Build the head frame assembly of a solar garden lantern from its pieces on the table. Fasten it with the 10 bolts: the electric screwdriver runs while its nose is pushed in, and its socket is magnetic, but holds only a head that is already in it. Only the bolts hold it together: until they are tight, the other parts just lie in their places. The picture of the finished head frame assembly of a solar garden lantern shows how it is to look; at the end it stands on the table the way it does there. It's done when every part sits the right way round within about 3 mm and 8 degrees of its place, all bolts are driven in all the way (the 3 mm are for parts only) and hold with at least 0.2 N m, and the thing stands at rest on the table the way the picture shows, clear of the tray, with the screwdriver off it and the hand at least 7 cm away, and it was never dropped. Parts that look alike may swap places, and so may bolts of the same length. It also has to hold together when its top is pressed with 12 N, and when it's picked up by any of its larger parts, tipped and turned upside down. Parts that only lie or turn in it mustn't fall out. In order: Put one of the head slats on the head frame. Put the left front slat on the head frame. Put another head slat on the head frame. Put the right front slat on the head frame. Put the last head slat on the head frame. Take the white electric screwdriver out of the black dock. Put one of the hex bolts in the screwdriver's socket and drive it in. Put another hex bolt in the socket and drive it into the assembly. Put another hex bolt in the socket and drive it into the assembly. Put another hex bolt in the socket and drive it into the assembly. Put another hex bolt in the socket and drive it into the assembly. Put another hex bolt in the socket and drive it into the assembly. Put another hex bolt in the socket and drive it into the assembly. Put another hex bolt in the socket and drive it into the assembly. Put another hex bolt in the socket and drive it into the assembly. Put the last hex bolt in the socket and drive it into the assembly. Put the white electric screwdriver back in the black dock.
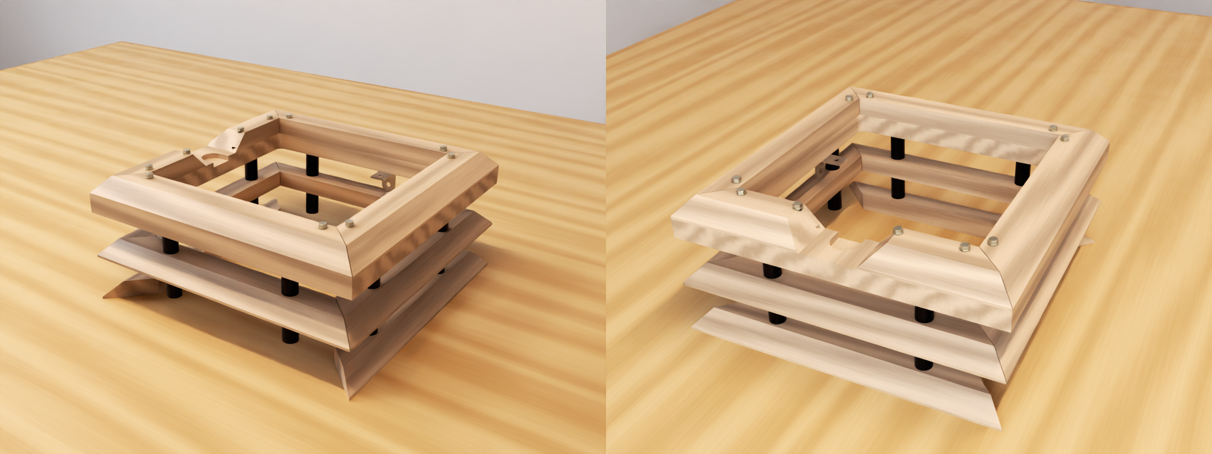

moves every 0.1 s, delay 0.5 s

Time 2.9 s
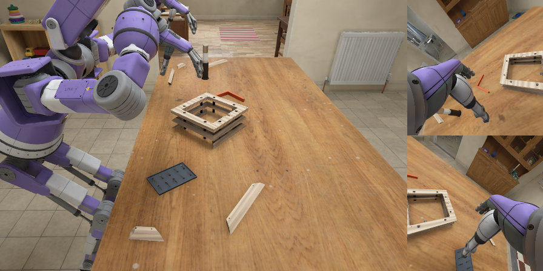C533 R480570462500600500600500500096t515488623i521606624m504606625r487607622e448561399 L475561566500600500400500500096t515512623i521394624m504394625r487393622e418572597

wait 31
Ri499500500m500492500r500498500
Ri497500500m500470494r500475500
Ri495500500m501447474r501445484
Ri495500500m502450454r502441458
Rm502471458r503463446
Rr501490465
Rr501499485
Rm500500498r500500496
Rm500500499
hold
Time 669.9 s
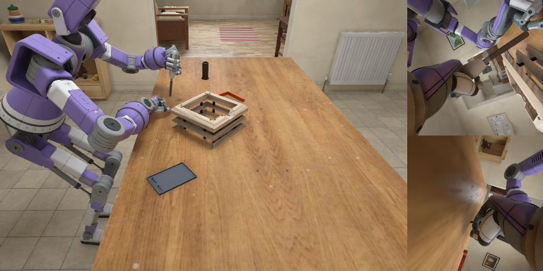C533 R458648549579539547448504585000t518540606i519550607m507545563r490544555e419612435 L476596545571505430569516571000t535436603i519463568m505464568r491467563e398618626

R502490500497503506500 L492470513501496500500e494483515
R503489501496503508500 L488467517501494500500i502493490
R504488501495504509500 L485465520501493499500e483476521
R505489501494505511500 L483463522501492499500
R505490501493506513500t499502498i500500499m500500502r500498503 L481462524501492500500
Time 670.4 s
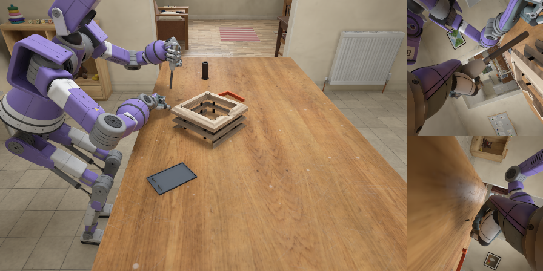C533 R459644549579543544450504586000t518540606i519550607m507545563r490544555e422608436 L476584548572506431568515572000t535436603i520463568m505464568r491467563e401612629

R505491501492506513500t499499499i499505500m500499507r500497506 L480463524502492500500e474469521
R506491501493506514500t499496500i499508501m499500507r500497510 L481463524502491499500
R506493501493507514500m499499505r500498507 L481465525502490499500
R506493502493507515500t500497501m500500502r500500504 L482467528502490500500i501493490e470476512
R507493502494507515500t500497501i499503500m500500502 L482469531502490500500
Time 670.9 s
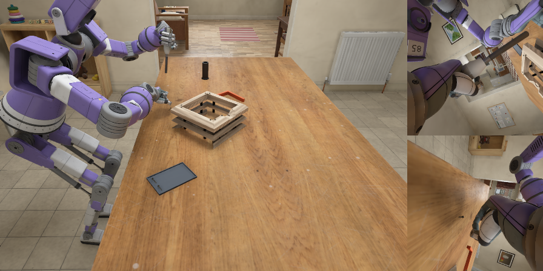C533 R460639549573559534455504589000t518540606i519550607m507545563r490544556e430596440 L470567558580506440559513580000t535436603i520463568m505464568r491467563e392599640

R507494501494507515500t500497500m500500502 L483471533502489500500
R506495501495506515500i500502500m500500502 L483476534502488500500
R507494500495506515500m500500502 L485483537502486499500
R508495501495507515500m500500502 L488491541503485500500
R508495501495507516500 L491499543503484500500
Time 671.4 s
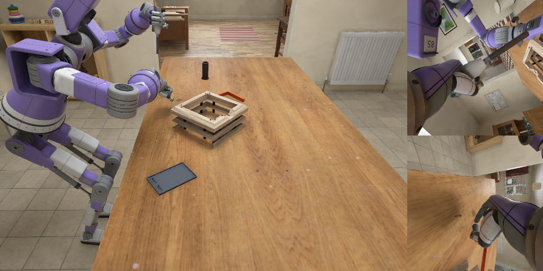C533 R463636549558579518465505594000t517536606i518558608m506544570r490540565e436583447 L460549572589506455544510589000t535436603i520463568m505464568r491467563e376585648

R507496500496507516500 L495507542502485500500
R507496500497507515500e504497512 L498515540502485501500r498490489
R508498499497507515500 L500522539503486501500i500492490
R508498499497506516500 L502528536503487501500
R508499500497506516500 L505532534502487501500
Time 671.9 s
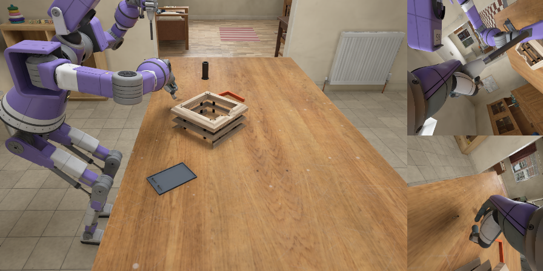C533 R466634549535594504476505597003t517534606i518560608m506544574r490540566e439578454 L453539593597506478522505597000t535436603i520463568m505464568r491467563e372593647

R507501500498506515500 L507536532502488501500r499490489e488529485
R506502500498506513500 L507537531502489501500
R506503499498506512500 L507538529502490502500
R505505499499505511500 L508537526502490502500i501493490
R504504499499504509500 L507533522501491501500m500490491
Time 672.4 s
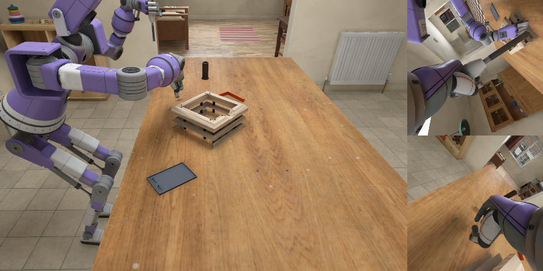C533 R469632548506600496486504599003t517534606i518560608m506544574r490540566e441579461 L453550614600506503497501600000t535436603i519463568m505464568r490467563e369609642

R503504500499503507500 L505528518501493501500r500490489
R503503500500502505500 L503520513501495501500i502493491
R502503500500501504500 L502512509500497501500
R501502500 L501506504500498501500
hold
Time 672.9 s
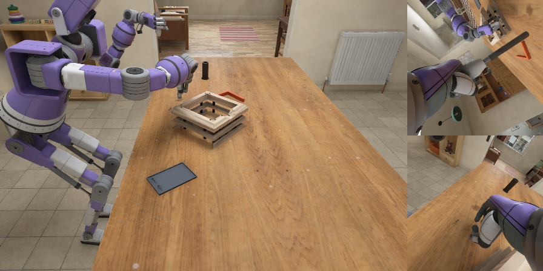C533 R471634548481598494496505600003t517534606i518560608m506544574r490540566e441582467 L458571631597506523477497597000t535436603i520463568m505464568r490467563e363622633

hold
hold
L500499500499500501500
hold
Li501493490
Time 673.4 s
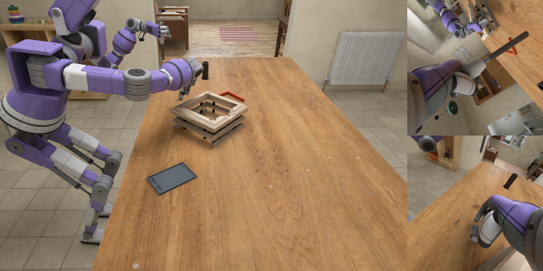C533 R472635548474597495497505600003t517534606i518560608m506544574r490540566e441584470 L459578636596505528472496596000t535436603i520462568m505463568r491467563e362626630

Lm500491490
Lr499490489
hold
hold
hold
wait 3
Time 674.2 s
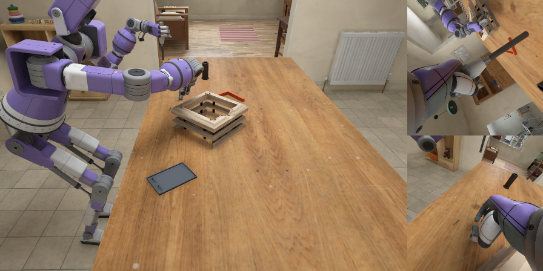C533 R472635548475597495497505600003t517534606i518560608m506544574r490540566e441584470 L459577636596506528472497596000t535436603i520463568m505464568r491467563e362625630

Li500493490
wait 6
Li501493490
hold
hold
hold
hold
hold
Li502493491
hold
Lr498490489
hold
R500499499500501500500
R500497499
R499492497500501500500
R498486492500503499500 Li501493490r499490489
R498480484500507498500e499485473
R497475474500510498500
R496473466501514497500
R494474460501516496500 Lr500490489
R493477456500517496500e479479446
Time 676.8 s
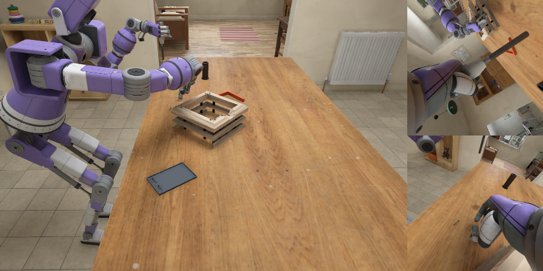C533 R471632546475597495500505600003t517534606i518560608m506544574r490540566e441582467 L459578636596506528472497596000t535436603i520463568m505464568r490467563e362625630

R494481453500519496500
R494487453499519496500
R494494452499520496500
R494496450498520495500e465491457 Li500492491
R494499448498520495500
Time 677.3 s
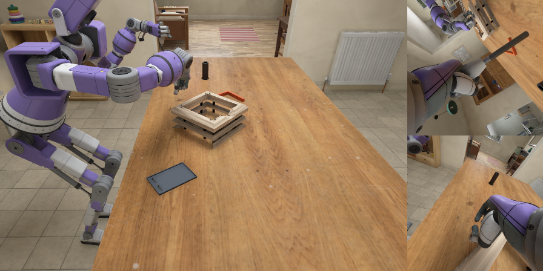C533 R469618526482598502529503596004t517534606i518560608m506544574r490540566e434572441 L459577636596506528472497596000t535436603i520463568m505464568r491467563e362625630

R495500450498520495500
R495502451497521496500
R495501453497520497500 Li501493490
R495501459497517497500
R496500466497514497500 Lr499490489
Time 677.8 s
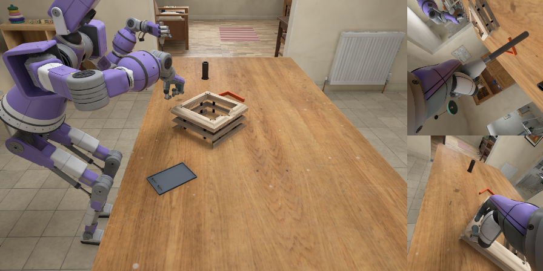C533 R466615502492600505559501580004t517534606i518560608m506544574r490540566e416567417 L459577636596506528472497596000t535436603i520462568m505463568r491467563e362625630

R497500477497510498500
R499500487498506499500
R500500495
hold
hold
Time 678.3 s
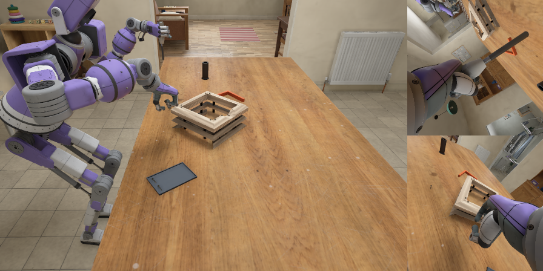C533 R463616478500600501584499555004t517534606i518560608m506544574r490540566e398569405 L459577636596506528472497596000t535436603i520462568m505463568r491467563e362625630

R500500500 Li502493490
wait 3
B500501500
B500503500
Li501493490 B500505500
B500508500
B500510500
B500512500
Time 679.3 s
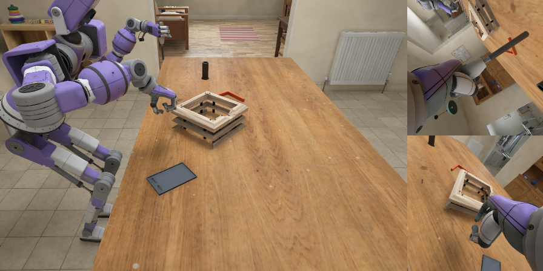C533 R463616476501600500585500552004t517534606i518560608m506544574r490540566e396569404 L459577636596506528472497596000t535436603i520463568m505464568r491467563e362625630

Lr498490490 B499515500
B499517500
B500519500
Lr499490489 B500521501
B500523501
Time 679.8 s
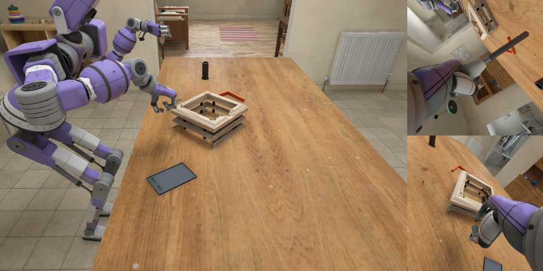C533 R463616480501600500585500552004t517534606i518560608m506544574r490540566e396569408 L459577640596506528472497596000t535436603i520463568m505464568r491467563e362625635

B499525500
B499527500
B499529500
L500500500i500493490 B500530500
B500532500
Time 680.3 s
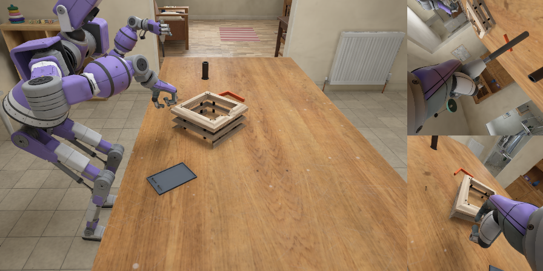C533 R463616491500600500585500552004t517534606i518560608m506544574r490540566e396569419 L458577651596506528472497596000t535436603i520463568m505463568r490467563e361625645

B500533500
Lr500490489 B499535501
B499536501
Li501493490 B499537500
B499538500
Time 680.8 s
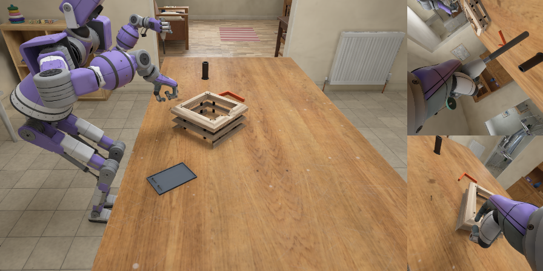C533 R462616505501600500585500552004t517534606i518560608m506544574r490540566e395569434 L458578665596506528472497596000t535436603i520463568m505463568r490467563e361625660

B499539500
B499540501
B500541500
B500541500
B499541500
